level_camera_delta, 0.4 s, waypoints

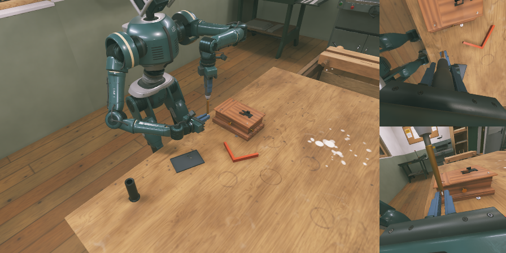R 51 781 999, 70 14 71, 71 0 -70, 10. L 60 612 1007, 0 100 0, 28 0 -96, 35. Base. Camera 905, -3 65 76, 100 5 0

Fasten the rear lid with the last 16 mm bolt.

R479499474507505517506 L533491525500500500465 B500500500
